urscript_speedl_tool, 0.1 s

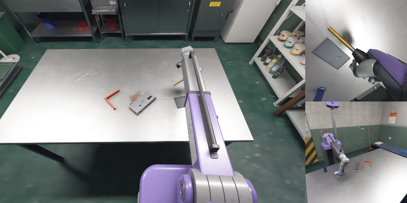R 290 771 693, 42 53 -74, 0 81 58, 0, tips 36 65 101, 19 32 74, 6 29 74, -9 26 69, -20 27 69. Base. Head 1 55. Camera 894, 0 82 57, 100 0 0

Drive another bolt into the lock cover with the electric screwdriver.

speedl(in_tool([-0.099, 0.013, 0.104, 0.21, -0.62, -0.31]), a=5)
rq_move(255)
set_thumb([0.000, 0.000, 0.000])
set_index([0.000, 0.000, 0.000])
set_middle([0.000, 0.000, 0.000])
set_ring([0.000, 0.000, 0.000])
set_little([0.000, 0.000, 0.000])
set_base([0.000, 0.000, 0.00])
set_head([0.00, 0.00])
